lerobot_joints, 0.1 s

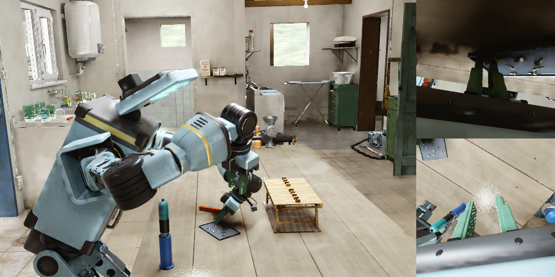R joints 132 66 -80 98 -64 99 -2, 476 -337 1064, -1 33 -94, 65 -71 -26, 32. L joints 104 18 -96 77 -70 101 54, 418 98 779, -64 7 -76, -11 -99 0, 10. Torso joints 375. Base. Camera 412 -1387 1416, -1 98 -20, 100 1 -3
{"right_j1.pos": 132.5, "right_j2.pos": 66.1, "right_j3.pos": -80.0, "right_j4.pos": 98.5, "right_j5.pos": -64.3, "right_j6.pos": 99.2, "right_j7.pos": -1.9, "right_grip.pos": 29, "left_j1.pos": 103.8, "left_j2.pos": 18.5, "left_j3.pos": -95.7, "left_j4.pos": 77.3, "left_j5.pos": -69.9, "left_j6.pos": 100.6, "left_j7.pos": 53.8, "left_grip.pos": 9, "t1.pos": 374.6, "forward.pos": 0.0, "left.pos": 0.0, "turn_left.pos": 0.0}

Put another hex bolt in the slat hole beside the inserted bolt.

{"right_j1.pos": 132.5, "right_j2.pos": 66.1, "right_j3.pos": -80.0, "right_j4.pos": 98.4, "right_j5.pos": -64.3, "right_j6.pos": 99.3, "right_j7.pos": -1.9, "right_grip.pos": 29, "left_j1.pos": 103.7, "left_j2.pos": 18.5, "left_j3.pos": -95.8, "left_j4.pos": 77.2, "left_j5.pos": -70.0, "left_j6.pos": 100.5, "left_j7.pos": 53.8, "left_grip.pos": 0, "t1.pos": 374.5, "forward.pos": 0.0, "left.pos": 0.2, "turn_left.pos": 0.0}
